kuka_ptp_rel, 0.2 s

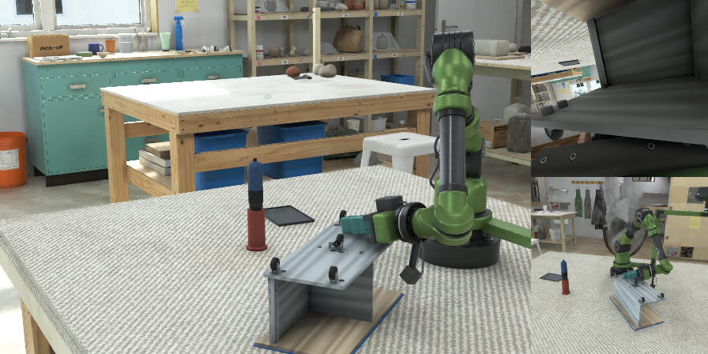R joints -40 38 7 111 -99 119 116, 328 73 141, 23 -95 -22, 97 24 0, 6. Camera 1087 1149 540, -46 -85 -23, -88 48 -2

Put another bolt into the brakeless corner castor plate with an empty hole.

PTP_REL {A1 -0.05, A2 -0.16, A3 -0.05, A4 0.02, A5 -0.02, A6 0.06, A7 -0.15}
GRIP(0.1)
